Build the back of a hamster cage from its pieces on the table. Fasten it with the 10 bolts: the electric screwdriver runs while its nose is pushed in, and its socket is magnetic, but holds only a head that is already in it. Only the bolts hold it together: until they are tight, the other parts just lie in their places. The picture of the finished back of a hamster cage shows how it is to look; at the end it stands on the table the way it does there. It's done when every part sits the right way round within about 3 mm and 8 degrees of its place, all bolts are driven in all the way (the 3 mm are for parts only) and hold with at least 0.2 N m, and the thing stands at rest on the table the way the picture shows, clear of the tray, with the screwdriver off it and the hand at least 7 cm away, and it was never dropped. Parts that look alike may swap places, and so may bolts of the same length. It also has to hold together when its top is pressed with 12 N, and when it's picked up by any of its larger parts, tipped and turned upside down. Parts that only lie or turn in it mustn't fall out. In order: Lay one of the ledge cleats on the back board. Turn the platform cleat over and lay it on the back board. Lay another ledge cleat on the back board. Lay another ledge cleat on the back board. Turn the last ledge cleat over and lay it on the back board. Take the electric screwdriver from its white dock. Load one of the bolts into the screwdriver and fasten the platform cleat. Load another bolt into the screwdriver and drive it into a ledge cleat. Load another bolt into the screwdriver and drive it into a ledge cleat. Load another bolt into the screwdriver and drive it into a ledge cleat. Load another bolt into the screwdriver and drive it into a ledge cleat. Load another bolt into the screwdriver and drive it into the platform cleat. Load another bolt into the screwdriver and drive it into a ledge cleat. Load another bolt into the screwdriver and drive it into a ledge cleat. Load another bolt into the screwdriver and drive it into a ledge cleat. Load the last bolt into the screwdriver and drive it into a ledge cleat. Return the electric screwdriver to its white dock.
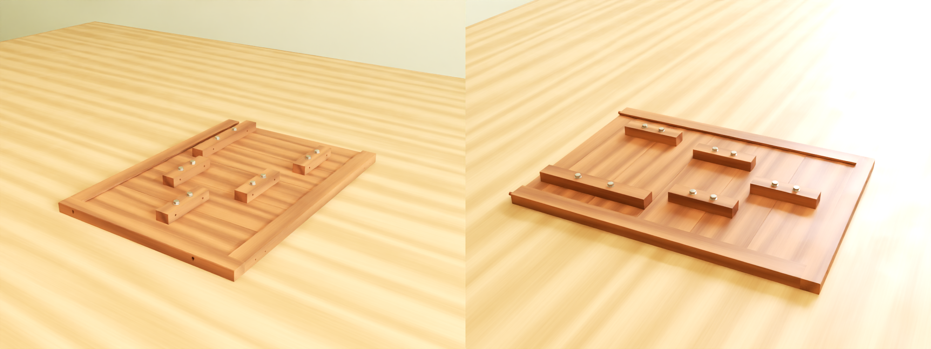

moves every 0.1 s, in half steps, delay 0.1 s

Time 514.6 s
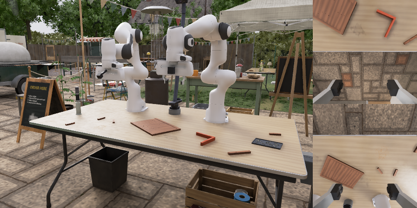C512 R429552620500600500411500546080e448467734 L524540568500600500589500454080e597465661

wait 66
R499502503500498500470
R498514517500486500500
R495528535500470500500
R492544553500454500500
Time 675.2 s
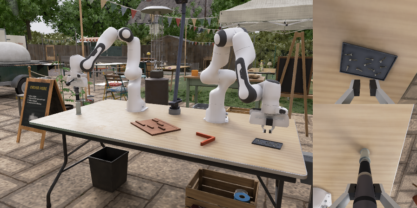C512 R340578734500600500411500546030e436463759 L657610569500600500595500469017e618475637

L489502509502444499500
L490504510500444500500
L489504509500444500500
L489502509500444500500
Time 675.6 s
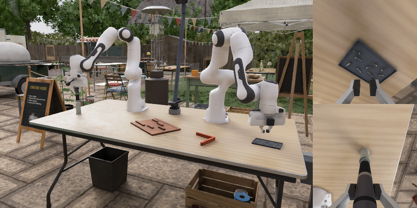C512 R340578734500600500411500546030e436463759 L655610571500600500599500512017e615475637

L489502509500444500500
L490504510500446500500
L491512508502452499500
L492518507500460500500
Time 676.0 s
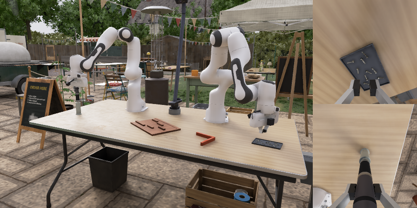C512 R340578734500600500411500546030e436463759 L652611573500600500584500554017e612475637

L496524505500476500500
L498524501
L500518500
L500506500500500500500
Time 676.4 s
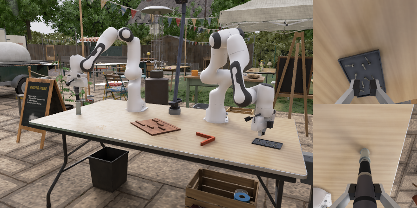C512 R340578734500600500411500546030e436463759 L652616573500600500578500563017e611477634

L502500499
hold
hold
hold
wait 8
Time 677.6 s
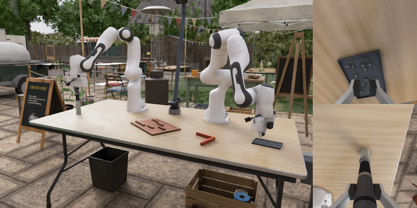C512 R340578734500600500411500546030e436463759 L652616573500600500577500563017e611478633

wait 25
L500506500500498500500e492506493
L500516500500494500500
L499524503500492500500
L499524503500490500500
L498518501
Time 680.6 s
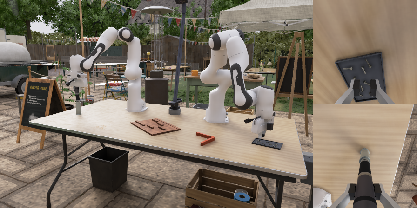C512 R340578734500600500411500546030e436463759 L652619573500600500575500566017e610479631

L500512500500496500500
L502506499
L500508500
L500506500
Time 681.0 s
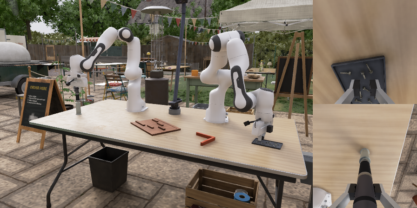C512 R340578734500600500411500546030e436463759 L652622573500600500572500569017e610481629

hold
hold
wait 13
L500502500
L499504498
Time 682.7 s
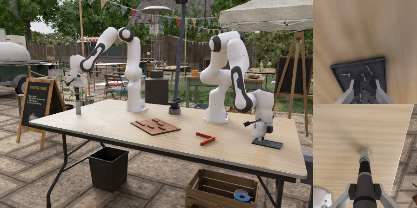C512 R340578734500600500411500546030e436463759 L652623573500600500573500569017e610482628

L499506498
L501506497
L500506500
L500504500
